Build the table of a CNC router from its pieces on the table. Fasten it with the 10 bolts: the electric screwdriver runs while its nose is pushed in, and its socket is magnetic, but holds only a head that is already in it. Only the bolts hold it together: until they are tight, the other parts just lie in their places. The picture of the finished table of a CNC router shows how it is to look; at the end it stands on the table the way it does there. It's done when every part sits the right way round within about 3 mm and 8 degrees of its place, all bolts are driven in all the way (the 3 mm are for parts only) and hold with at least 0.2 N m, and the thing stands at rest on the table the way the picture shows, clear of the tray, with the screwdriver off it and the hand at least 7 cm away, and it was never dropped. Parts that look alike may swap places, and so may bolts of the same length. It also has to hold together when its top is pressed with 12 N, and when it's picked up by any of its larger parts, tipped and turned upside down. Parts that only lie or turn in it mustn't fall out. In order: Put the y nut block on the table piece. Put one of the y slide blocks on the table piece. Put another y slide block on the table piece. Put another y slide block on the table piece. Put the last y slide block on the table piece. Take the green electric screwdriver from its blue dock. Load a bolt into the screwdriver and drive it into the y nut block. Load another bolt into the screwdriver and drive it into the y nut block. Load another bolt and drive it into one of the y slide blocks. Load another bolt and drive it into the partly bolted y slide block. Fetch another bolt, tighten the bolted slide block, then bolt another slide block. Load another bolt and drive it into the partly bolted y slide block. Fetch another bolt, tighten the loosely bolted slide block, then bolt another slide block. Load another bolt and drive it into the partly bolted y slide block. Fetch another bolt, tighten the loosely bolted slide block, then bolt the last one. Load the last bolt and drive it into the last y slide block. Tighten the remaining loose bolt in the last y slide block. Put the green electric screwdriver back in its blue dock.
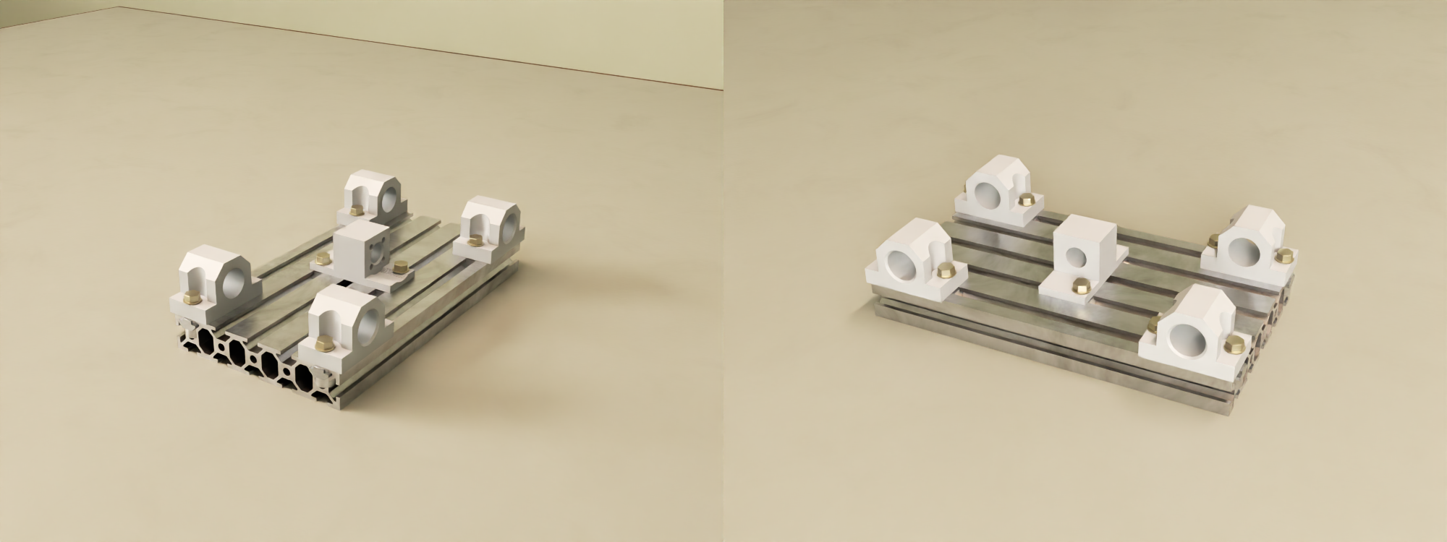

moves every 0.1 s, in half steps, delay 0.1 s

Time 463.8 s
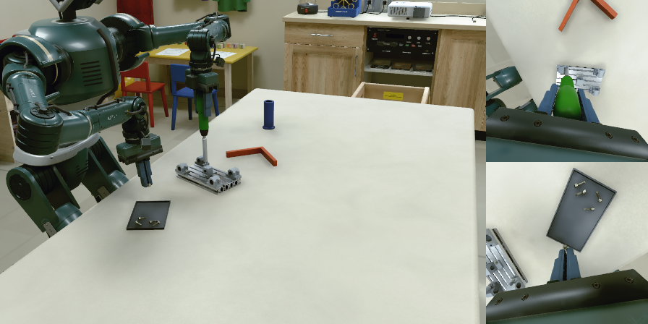C523 R433657575513599498426508434003e393593507 L468623626501600501563500422036e477572701

R532494528495472476500 L500508500
R534494526495470476500e519496510
R534494526493470474500
R532494528493470474500
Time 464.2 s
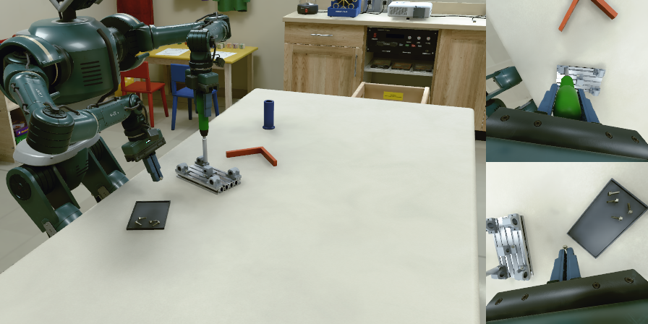C523 R439656580531595499444517419003e398593510 L468623626501600501563500422036e477572701

R531494529493470477500
R532492528493472477500
R533492529495472476500
R531492529493472474500 L500508500
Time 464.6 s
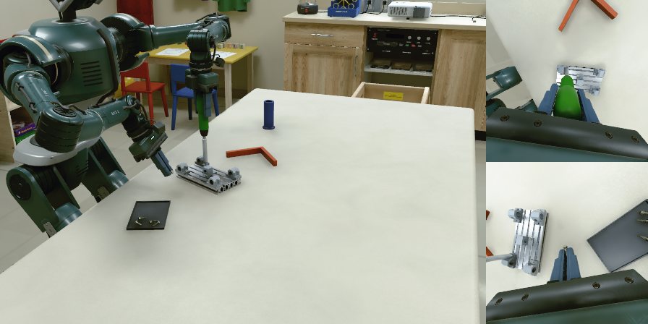C523 R446654587548588503467521408003e401594512 L468624626501600501563500422036e477572701

R529492530493470474500
R530492532495470476500
R531492529495472476500
R529492530495472476500
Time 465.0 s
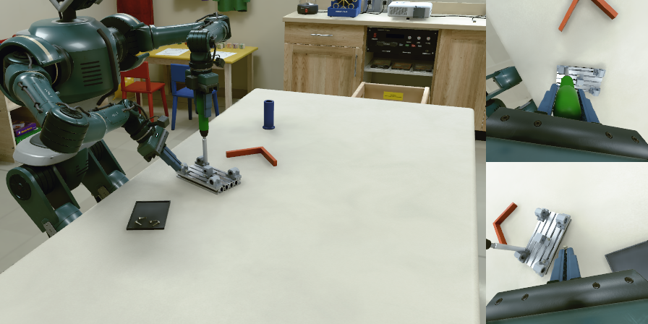C523 R453653593562577511492521402003e403595514 L468624626501600501563500422036e477572701

R529492530493470474500 L500508500
R529492530492470475500
R529490530493470477500
R528490532495470476500
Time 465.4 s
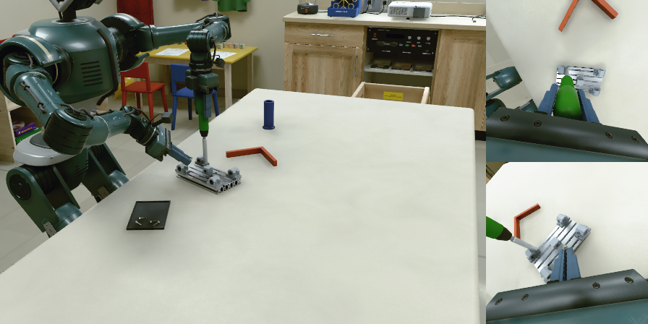C523 R459651600572565523517515403003e405596515 L468624626501600501563500422036e477572701

R526490530495472476500
R526496530495472476500
R530510532494476478500 L500508500
R532524528497482484500
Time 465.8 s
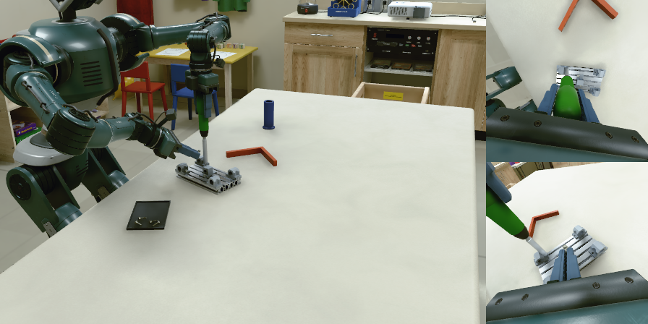C523 R465649606577553536540505408003e406597516 L468624626501600501563500422036e477572701

R528536520498490491500 L500502500
R522540513 L500498500
R511530506
R504518502 L500500500
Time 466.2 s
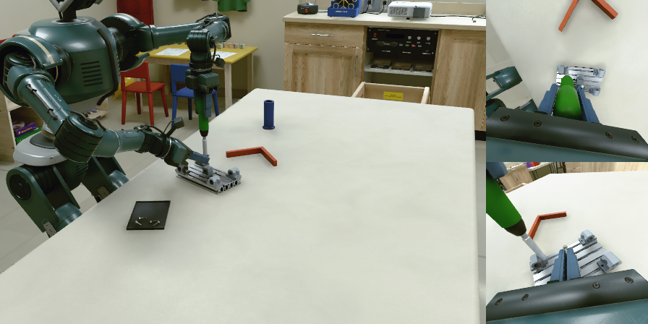C523 R471656611577548542548500412003e408603520 L468624626501600501563500422036e477572701

R500514500
R500512500
hold
hold
